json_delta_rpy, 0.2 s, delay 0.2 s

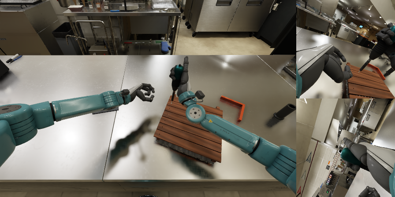R 597 -80 293, 47 79 40, 87 -50 -3, 0, tips 66 97 78, 20 30 82, 5 25 66. L 578 -34 141, -8 -93 -37, -100 9 0, 8, tips 18 -31 106, 18 -64 108, 7 -43 74. Base. Head 0 48. Camera 151 0 591, 67 0 -74, 0 -100 0

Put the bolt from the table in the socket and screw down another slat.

{"right": {"position": {"x": -0.2, "y": 0.8, "z": -17.6}, "rotation": {"roll": 0.3, "pitch": -0.2, "yaw": 0.0}}, "left": {"position": {"x": 0.5, "y": 2.0, "z": -16.6}, "grip": 0.09}}
